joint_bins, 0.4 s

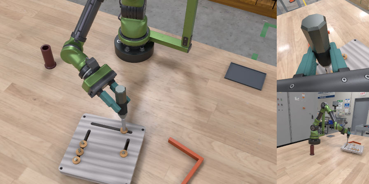R joints -15 23 -22 117 60 87 20, 413 165 189, 23 88 -41, 97 -26 -2, 31. Camera 917 466 957, -57 -28 -77, -44 90 1

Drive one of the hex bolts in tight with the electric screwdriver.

128 128 128 128 128 128 128 1
